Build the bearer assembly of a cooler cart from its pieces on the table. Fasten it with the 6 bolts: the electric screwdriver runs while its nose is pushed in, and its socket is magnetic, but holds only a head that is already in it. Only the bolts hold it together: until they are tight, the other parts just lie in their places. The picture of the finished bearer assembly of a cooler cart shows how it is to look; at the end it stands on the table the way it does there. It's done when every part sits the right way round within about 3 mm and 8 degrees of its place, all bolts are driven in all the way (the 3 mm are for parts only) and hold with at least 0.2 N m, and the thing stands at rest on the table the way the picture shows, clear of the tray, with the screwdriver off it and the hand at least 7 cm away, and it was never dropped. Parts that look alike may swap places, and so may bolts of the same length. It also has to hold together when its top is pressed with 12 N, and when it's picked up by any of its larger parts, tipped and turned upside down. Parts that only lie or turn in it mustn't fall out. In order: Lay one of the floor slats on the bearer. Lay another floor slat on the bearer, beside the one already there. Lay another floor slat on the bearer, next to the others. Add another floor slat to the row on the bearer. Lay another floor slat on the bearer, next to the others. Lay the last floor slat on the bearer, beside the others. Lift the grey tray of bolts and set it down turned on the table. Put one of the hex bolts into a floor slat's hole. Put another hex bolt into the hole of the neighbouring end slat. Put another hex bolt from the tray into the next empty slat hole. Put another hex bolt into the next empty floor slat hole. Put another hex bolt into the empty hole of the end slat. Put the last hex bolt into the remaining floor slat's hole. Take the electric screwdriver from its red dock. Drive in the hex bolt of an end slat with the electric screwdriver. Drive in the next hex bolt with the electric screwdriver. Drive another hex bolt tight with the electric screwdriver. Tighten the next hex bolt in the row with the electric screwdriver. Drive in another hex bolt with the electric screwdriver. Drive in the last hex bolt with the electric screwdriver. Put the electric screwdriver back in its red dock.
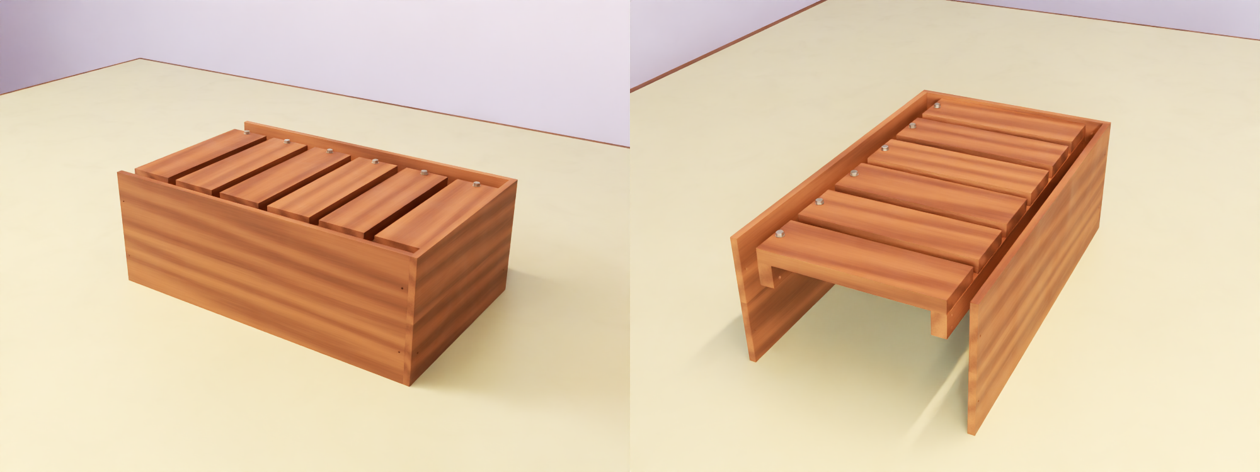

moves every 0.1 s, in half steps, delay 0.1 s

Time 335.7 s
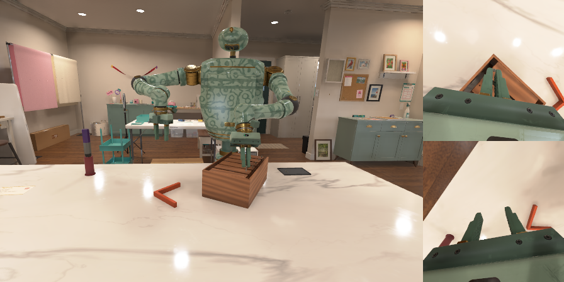C513 R442560504500600500590500457048e399492561 L535570434502585448400499493006e593514503

L500512500
hold
hold
hold
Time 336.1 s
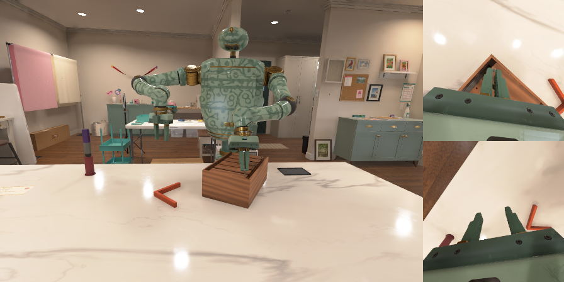C513 R442560504500600500590500457048e399492561 L535571434502585448400499493006e592515503

hold
L502500501
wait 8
L500500500
L499502502499500502500
L499502502498502506500
L499504502497502507500
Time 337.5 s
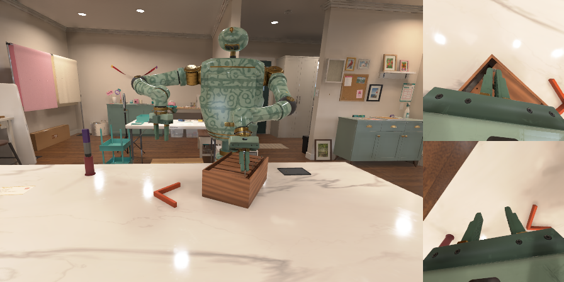C513 R442560504500600500590500457048e399492561 L535572434501585448400498494006e593515503

L499504502497500507500
L499506502
L500504500
L500504500
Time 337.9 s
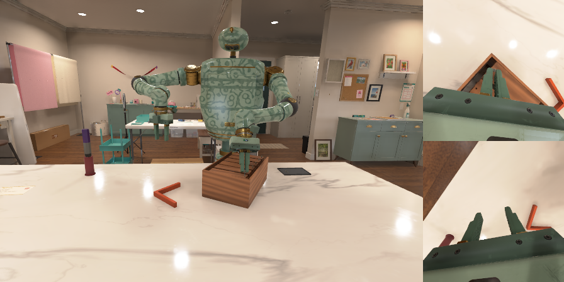C513 R442560504500600500590500457048e399492561 L535573434498584446400494494006e595516504

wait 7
L500502500
L501502498
hold
L503502499
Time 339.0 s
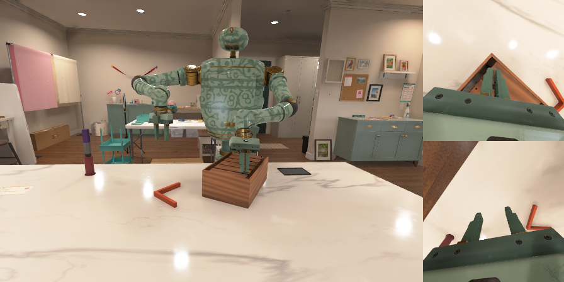C513 R442560504500600500590500457048e399492561 L535573434498584446400494494006e595516504

L502502501
hold
L501502503
hold
L499502502
hold
L498502499
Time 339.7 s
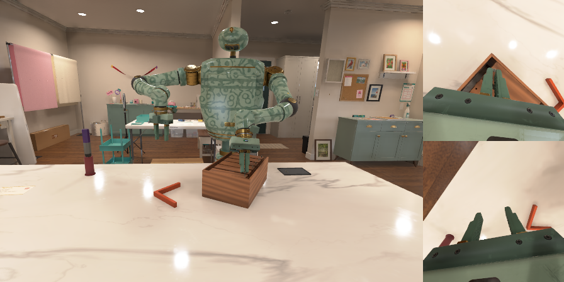C513 R442560504500600500590500457048e399492561 L535573434498584446400494494006e595516504

hold
L501502498
hold
L503502499
L502502501
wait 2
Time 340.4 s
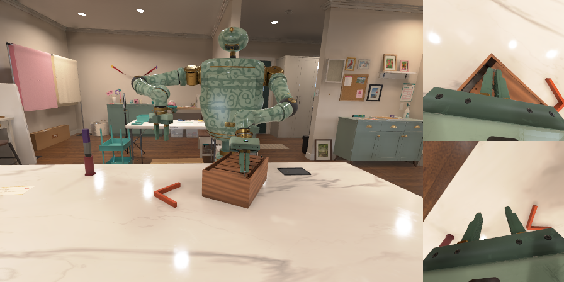C513 R442560504500600500590500457048e399492561 L535573434498584446400493494006e595516504

L502504501
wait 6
L502502501
L504502501
hold
L505502504
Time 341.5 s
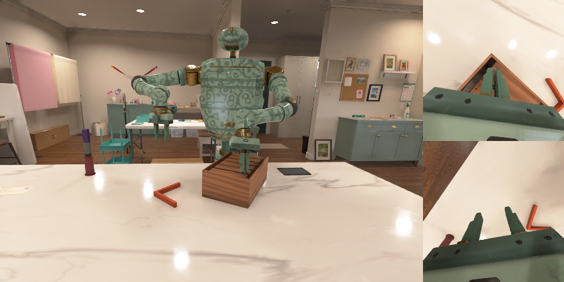C513 R442560504500600500590500457048e399492561 L535573434498584446400493494006e595517504

L503502503
L501502503
L499502502
L497502501
hold
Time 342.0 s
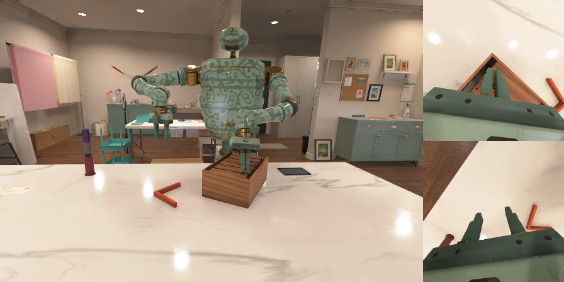C513 R442560504500600500590500457048e399492561 L535573434498584446400494494006e595517504

L498502499
L499502497
L499502497
L501502496
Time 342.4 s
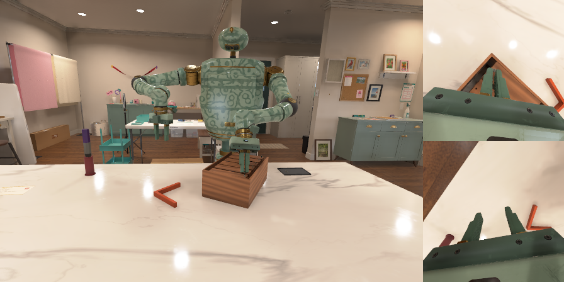C513 R442560504500600500590500457048e399492561 L535573434498584446400494494006e594516504

hold
hold
L503502499
L504502501
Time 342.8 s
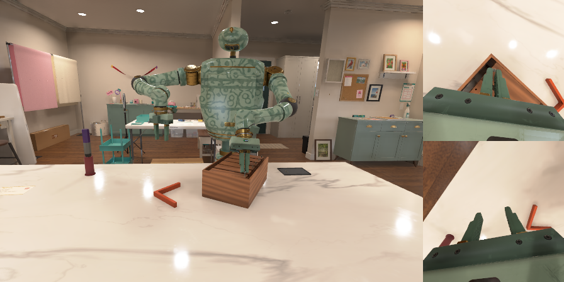C513 R442560504500600500590500457048e399492561 L535573433498584446400494494006e594516504

hold
L503502503
hold
L501502503
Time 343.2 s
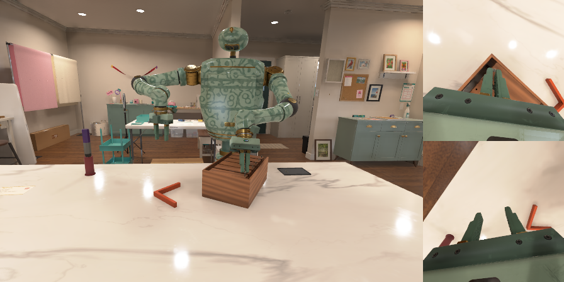C513 R442560504500600500590500457048e399492561 L535573434498584446400494494006e595517504

L500502500
Le500494496
L499500502
hold
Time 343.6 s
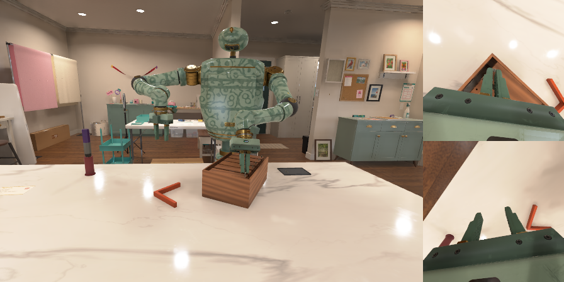C513 R442560504500600500590500457048e399492561 L535573434498584446400494494006e595516504

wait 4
L500500500
hold
L500500500
L499502502500500500514
L499500502500500500507
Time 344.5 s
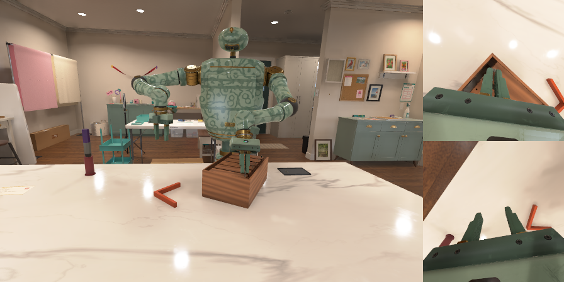C513 R442560504500600500590500457048e399492561 L535574434498584446400494494007e595516504

hold
L500498500
hold
L502494501
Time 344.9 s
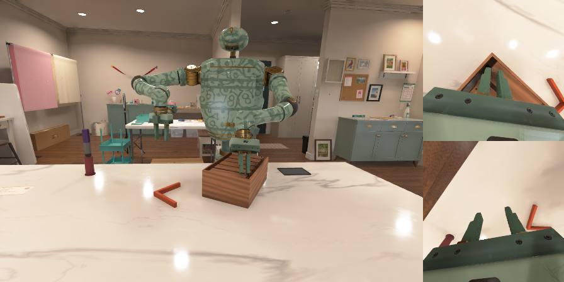C513 R442560504500600500590500457048e399492561 L535574434498584446400494494013e595516504

L502488501
L501476503
L503468503
L500468504
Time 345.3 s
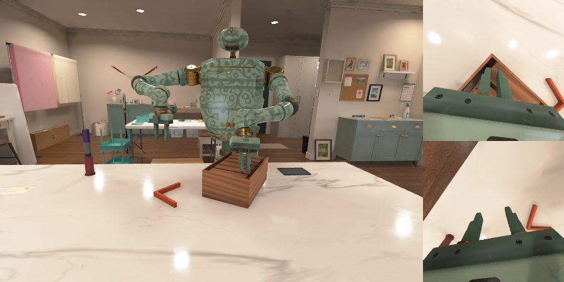C513 R442560504500600500590500457048e399492561 L535570434498584446400494494013e596515503

L500474504
L499484502
hold
hold
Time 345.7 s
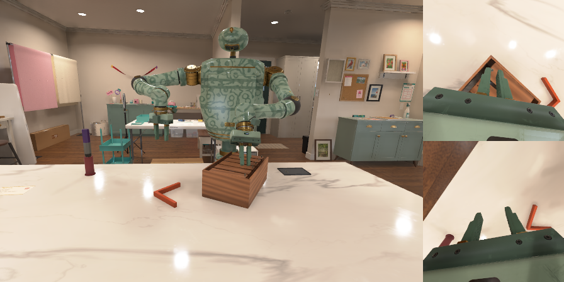C513 R442560504500600500590500457048e399492561 L535566434498584446400494494013e597514503

hold
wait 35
L503498503500502500500
L505494508500504496509
L515490517498512489500
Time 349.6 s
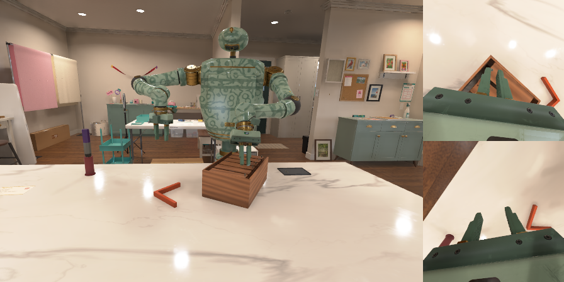C513 R442560504500600500590500457048e399492561 L536565435498584446400495495022e598514503

L524486526498520482500
L538484540497530473500
L548482553497540464500e559486503
L553484561497546458500
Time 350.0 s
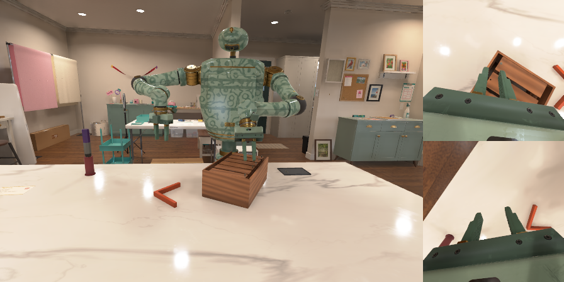C513 R442560504500600500590499457048e399492561 L543562443502583444402514517022e608513504

L558482567498548454500
L561486571500550451500
L561488569502550451500
L561492569502550449500
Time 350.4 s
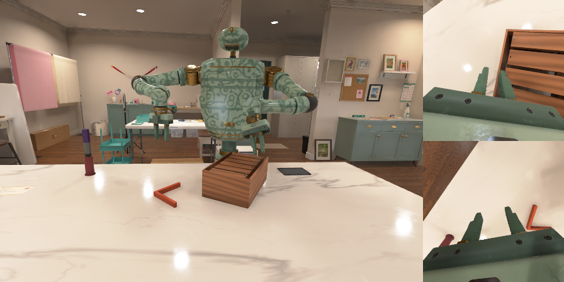C513 R442560504500600500590499457048e399492561 L556559458509580441425544549022e621509506

L559496568502548449500e545478511
L559498568505548448500
L559498568507546449500
L559498570508546447500
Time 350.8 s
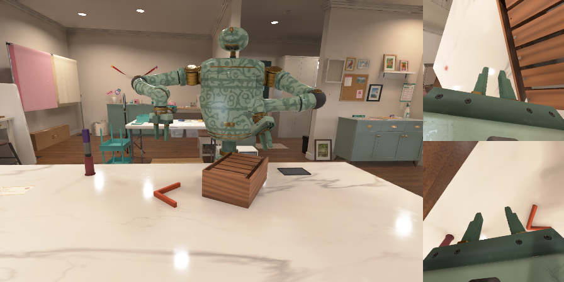C513 R442560504500600500590499457048e399492561 L569558472516577439467563571022e631505509

L559498570508544447500
L559500570508544447500
L559500568509544448500
L561506569510544446500e529494520
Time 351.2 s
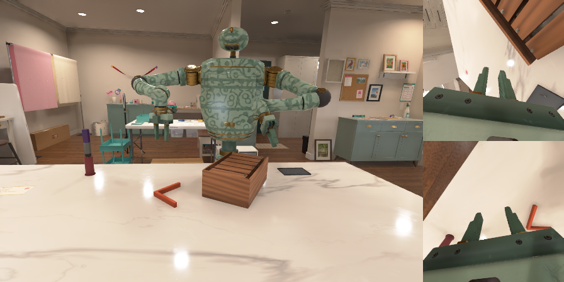C513 R442560504500600500590499457048e399492561 L582558487523573436517562577022e638504514

L559518568512540447500
L558532565514538447500
L557546563513536449500
L552562559512534453500
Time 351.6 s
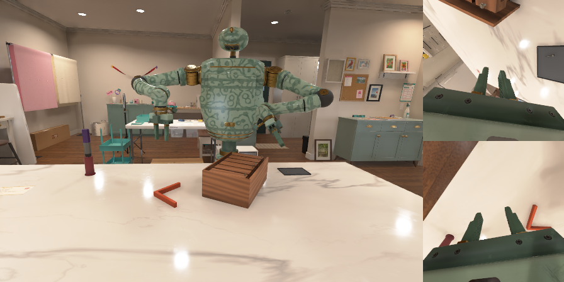C513 R442560504500600500590499457048e399492561 L595565502532568434563537569022e643506519

L547574555512530458500e506538530
L541582550513528462500e506548539
L538588545511524466500e505550543
L534586539510520469500e500546539
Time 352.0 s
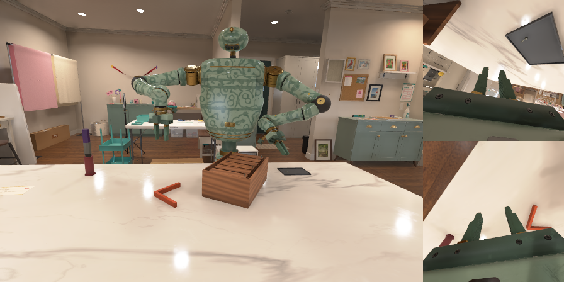C513 R442560504500600500590500457048e399492561 L604583512537564433582511556022e644515526

L526578532509518476500e496540533
L517562524506512483500e494532526
L511548517504508489500e496526522
L507530509
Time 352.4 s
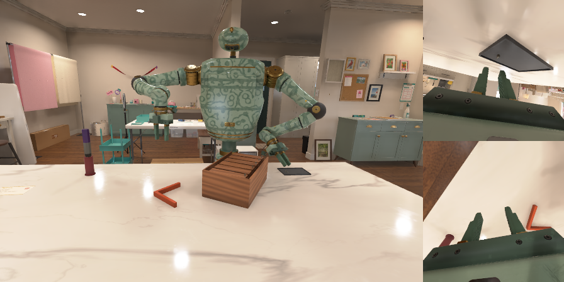C513 R442560504500600500590500457048e399492561 L607595516539562432587499550022e643523532

L502518505503502499500
L500508500
L500502500
hold
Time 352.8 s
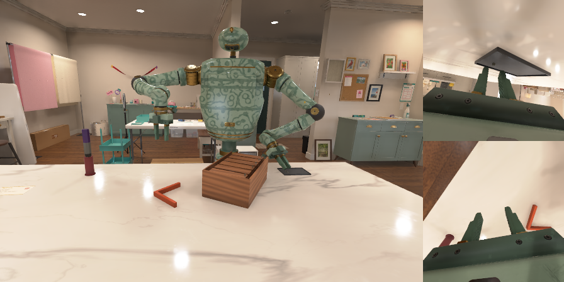C513 R442560504500600500590500457048e399492561 L608597517539563433587498549022e642523532

hold
hold
hold
hold
L500500500
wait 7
L500500500500500500490
L498502499
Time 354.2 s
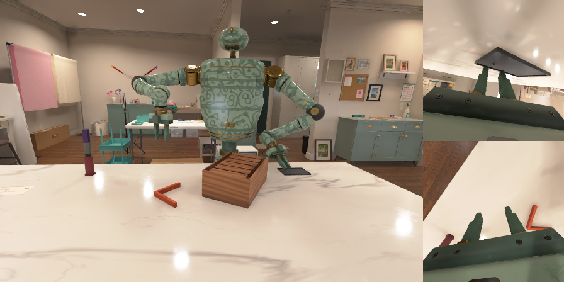C513 R442560504500600500590500457048e399492561 L608597516539563433587498549012e642523532

L498504499
L496506499500498500500
L496508499
L498510499
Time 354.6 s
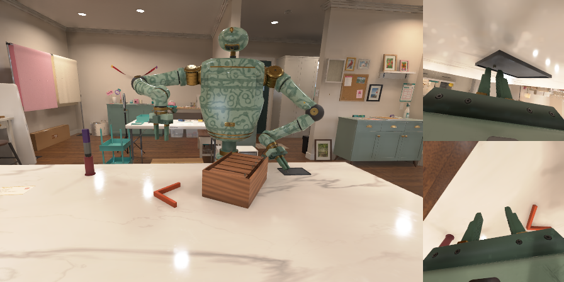C513 R442560504500600500590500457048e399492561 L607599516540563433587498550012e641525532

L500510500
L502508501
L500506500
hold
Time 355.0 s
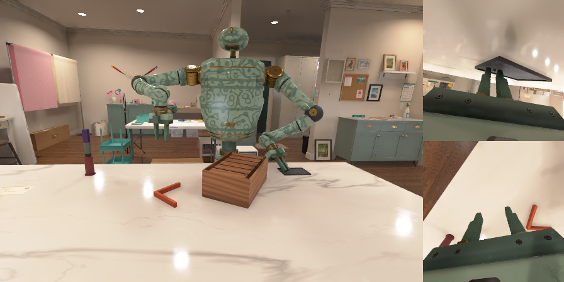C513 R442560504500600500590499457048e399492561 L607600516540563433587499550012e640525532

hold
L502502501500500500488
hold
hold
